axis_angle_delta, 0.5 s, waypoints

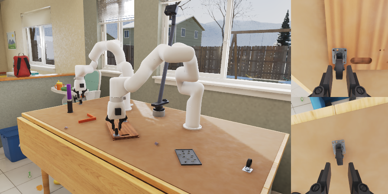R 231 -745 89, 0 0 -100, -98 20 0, 32. L 536 85 77, 1 0 -100, -85 53 -1, 26. Camera 1305 929 500, -76 -62 -21, -64 77 2

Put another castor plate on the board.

left position: -0.8 3.0 4.2; rotation: 0.00 -0.03 1.00 5.1; gripper: 3.2
